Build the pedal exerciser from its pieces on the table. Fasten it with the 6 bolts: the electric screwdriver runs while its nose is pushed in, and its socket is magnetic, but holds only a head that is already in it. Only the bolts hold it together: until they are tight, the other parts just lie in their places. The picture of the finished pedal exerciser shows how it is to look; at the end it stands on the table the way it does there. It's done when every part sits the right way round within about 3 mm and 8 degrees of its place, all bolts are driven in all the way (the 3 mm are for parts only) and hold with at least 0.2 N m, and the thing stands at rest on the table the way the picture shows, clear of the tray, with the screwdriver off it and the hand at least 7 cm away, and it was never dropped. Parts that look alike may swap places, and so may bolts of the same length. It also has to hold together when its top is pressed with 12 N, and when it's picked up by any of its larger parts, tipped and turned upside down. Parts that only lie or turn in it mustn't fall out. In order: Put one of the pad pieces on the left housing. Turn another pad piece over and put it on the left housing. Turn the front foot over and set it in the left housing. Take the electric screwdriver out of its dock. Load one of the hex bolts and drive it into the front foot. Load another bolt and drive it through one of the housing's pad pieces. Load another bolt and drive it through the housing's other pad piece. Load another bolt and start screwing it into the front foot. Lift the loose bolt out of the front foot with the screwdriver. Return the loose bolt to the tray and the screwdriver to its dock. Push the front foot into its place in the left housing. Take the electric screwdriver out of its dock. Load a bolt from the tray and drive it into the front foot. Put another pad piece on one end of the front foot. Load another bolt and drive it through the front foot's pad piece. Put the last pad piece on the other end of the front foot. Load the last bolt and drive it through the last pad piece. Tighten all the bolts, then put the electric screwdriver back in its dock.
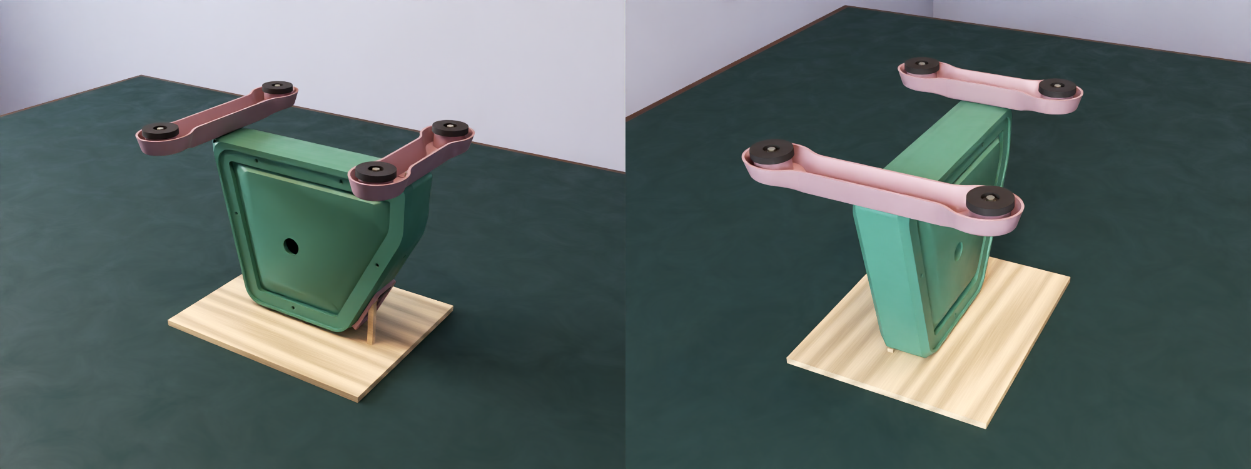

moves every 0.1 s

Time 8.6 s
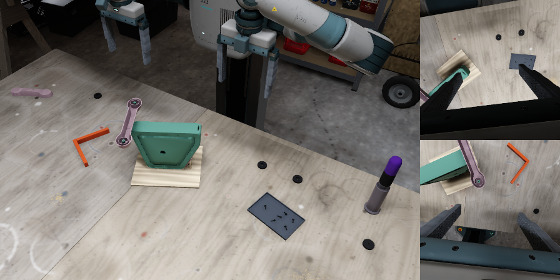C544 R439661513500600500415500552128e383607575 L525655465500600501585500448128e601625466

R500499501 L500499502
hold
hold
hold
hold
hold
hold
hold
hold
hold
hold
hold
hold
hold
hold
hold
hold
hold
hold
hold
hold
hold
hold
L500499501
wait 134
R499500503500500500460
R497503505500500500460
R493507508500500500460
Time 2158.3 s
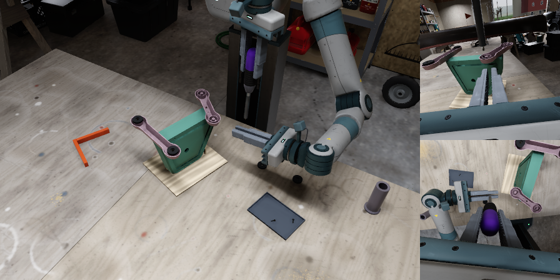C544 R529641461500600500429499571033e465582517 L520695466420514558558500581008e620697499

R505505496499492500500 L490500511
hold
R501501501
hold
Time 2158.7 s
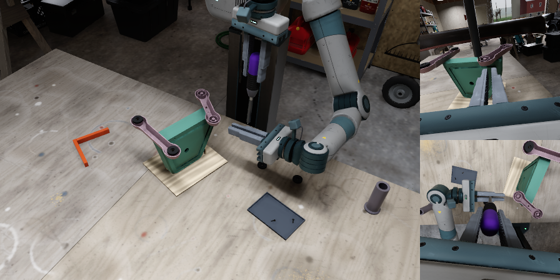C544 R530642459500600500425500566033e467583516 L518696469420514558559500581008e618699500

hold
hold
hold
hold
hold
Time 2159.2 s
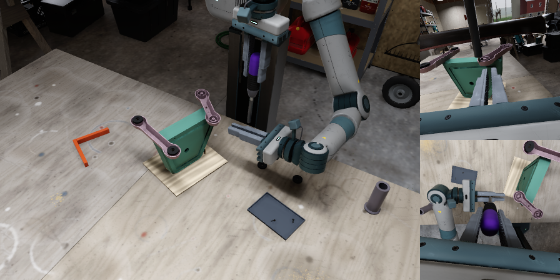C544 R531642459500600500425500566033e467583516 L518696469420514558559500581008e618699500

hold
hold
hold
hold
hold
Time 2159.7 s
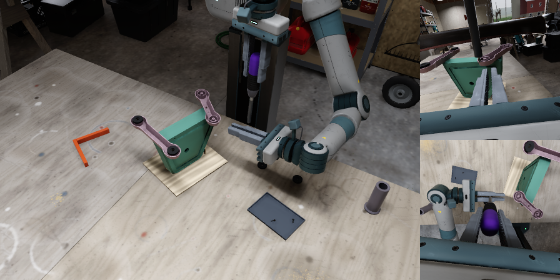C544 R531642459500600500425500566033e467583516 L518696469420514558559500581008e618699500

hold
hold
hold
hold
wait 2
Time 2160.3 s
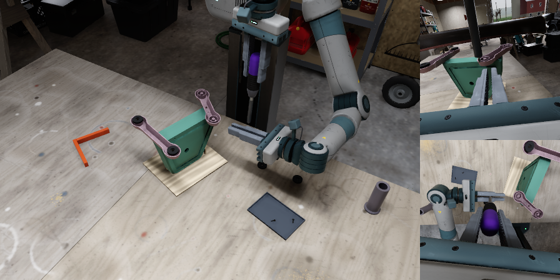C544 R531642459500600500425500566033e467583516 L518696469420514558559500581008e618699500

hold
hold
hold
hold
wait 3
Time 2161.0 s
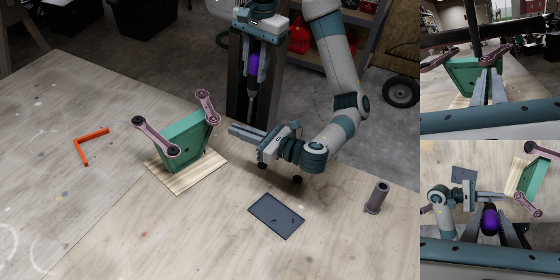C544 R531642459500600500425500566033e467583516 L518696469420514558559500581008e618699500

hold
hold
hold
hold
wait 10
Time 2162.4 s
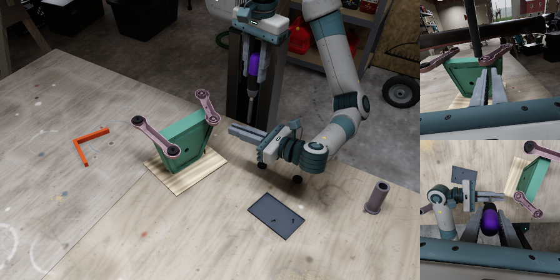C544 R531642459500600500425500566033e467583516 L518696469420514558559500581008e618699500

hold
hold
hold
hold
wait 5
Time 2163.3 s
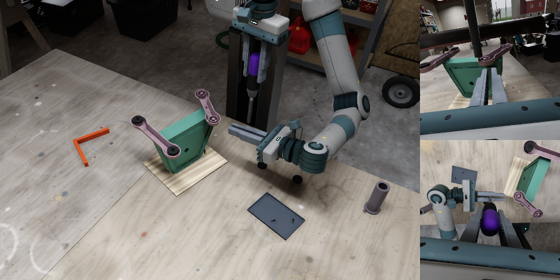C544 R531642459500600500425500566033e467583516 L518696469420514558559500581008e618699500

hold
hold
hold
hold
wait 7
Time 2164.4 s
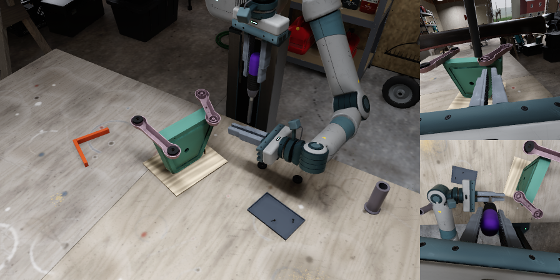C544 R531642459500600500425500566033e467583516 L518696469420514558559500581008e618699500

hold
hold
hold
hold
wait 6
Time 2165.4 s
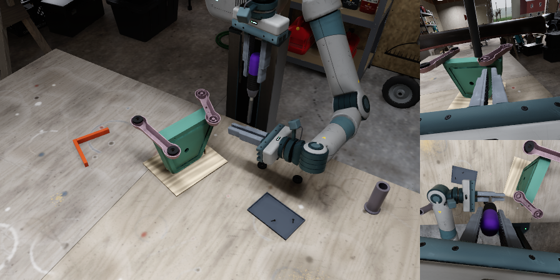C544 R531642459500600500425500566033e467583516 L518696469420514558559500581008e618699500

hold
L498499500500498500500
R498497501 L496499498500496500500
R497496499 L493499496499493500500
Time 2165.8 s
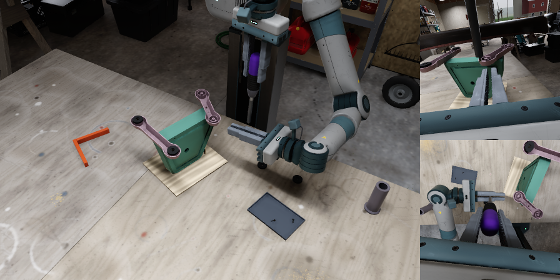C544 R530642459500600500425500566033e467583516 L517696468419514556557500582008e619699501

R496495497 L489499494499490500500e499508512
R495494495 L485499491499485501500
R495494495 L482499489500482502500
R494494495 L481498485501480503500
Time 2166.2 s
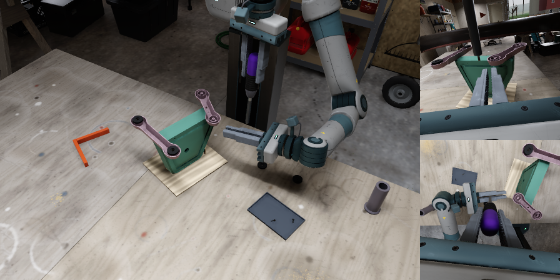C544 R529641457500600500425500566033e468583516 L513696465411513543544501590008e619702505

R494494496 L481498483501479504500
R495495497 L482497482502479506500
R496495498 L482497484502479508500
L485497486502482508500
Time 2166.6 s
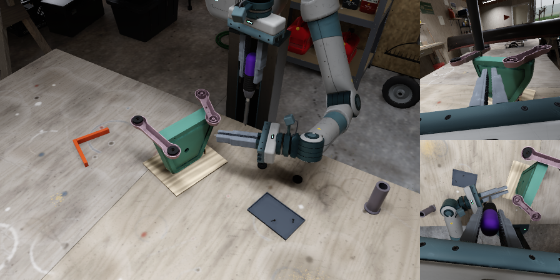C544 R528640455500600500425500566033e468583516 L507695459403507523523501597008e617707514

L487498489502485507500
L491498492502489506500
L494499495
L497499498501496503500
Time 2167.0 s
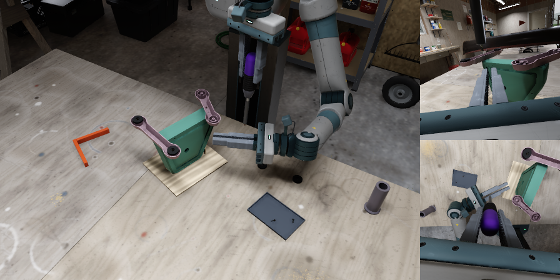C544 R528640455500600500425500566033e468583516 L504695457401501512512500599008e614711521

L498499500
hold
R500498502
hold
hold
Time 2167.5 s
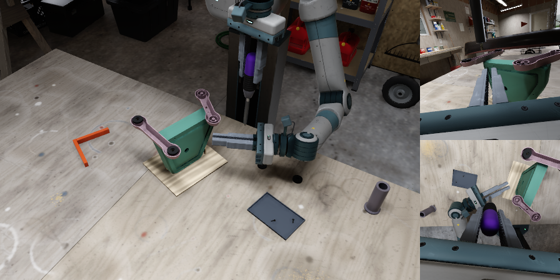C544 R528640455500600500425500566033e468583516 L504695456401499510510500599008e613711522

hold
hold
hold
R500498501500499500500
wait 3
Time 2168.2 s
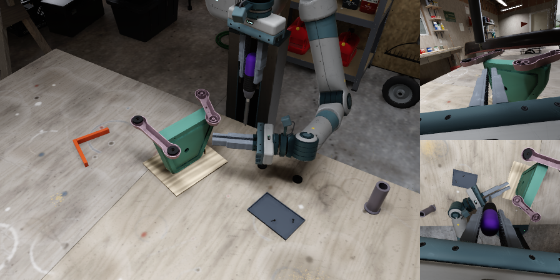C544 R528640455500600500424500565033e469583516 L504695456401499510510500599008e613711522

R500498502
hold
hold
hold
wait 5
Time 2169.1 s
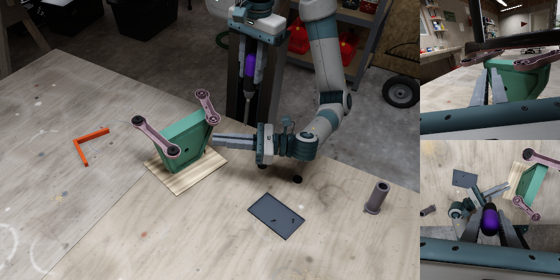C544 R528640455500600500424500565033e469583516 L504695456401499510510500599008e613711522

hold
hold
hold
hold
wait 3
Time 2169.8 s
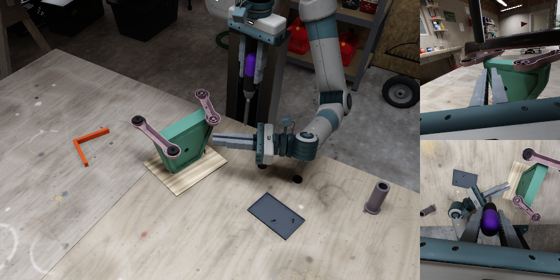C544 R528640455500600500424500565033e469583516 L504695456401499510510500599008e613711522

hold
hold
hold
hold
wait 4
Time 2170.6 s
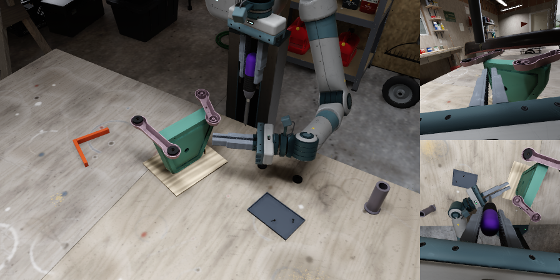C544 R528640455500600500424500565033e469583516 L504695456401499510510500599008e613711522

hold
hold
hold
hold
hold
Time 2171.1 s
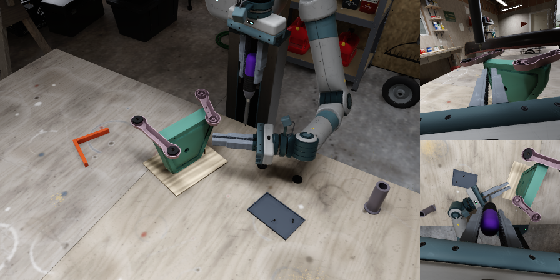C544 R528640455500600500424500565033e469583516 L504695456401499510510500599008e613711522

hold
hold
hold
hold
